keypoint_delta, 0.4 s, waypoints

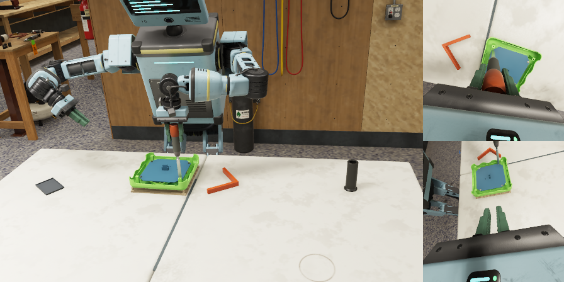R -546 606 1542, 72 68 -12, -16 0 -99, 14. L -178 648 1425, 0 100 -2, -99 1 14, 35. Base. Camera 868, -3 42 91, 100 7 0

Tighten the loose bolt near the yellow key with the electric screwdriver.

R500500500500500500500500500 L500507500534500496466500506 B500500500
